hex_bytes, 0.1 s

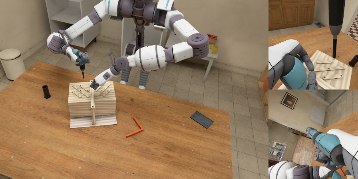R -173 679 1044, 99 2 14, 13 30 -95, 0, tips 83 118 98, 32 46 77, 7 44 70. L -179 898 1064, -43 81 40, 54 -12 83, 0, tips 24 -46 133, 27 -71 135, 9 -55 93. Base. Camera 1150, 6 65 75, 100 -8 0

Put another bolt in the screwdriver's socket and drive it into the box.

75D74276B84E7F577EFFF80080080080080080080080080087B7CF8DC81672F835FFC800800800800800800800800800800800800
